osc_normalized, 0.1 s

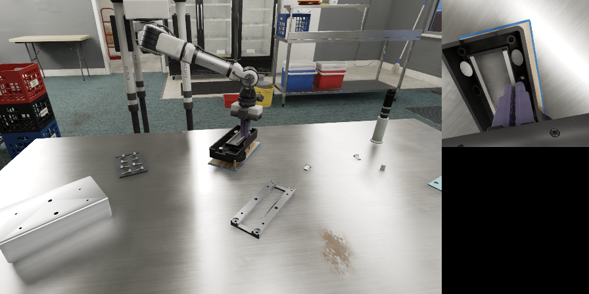R 699 378 68, 3 -4 -100, 57 82 -1, 4. Base. Camera 1630 177 520, -88 10 -47, 12 99 -1

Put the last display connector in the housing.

[0.000, 0.000, 0.000, 0.004, 0.006, 0.000, 1.00, 0.000, 0.000, 0.000]
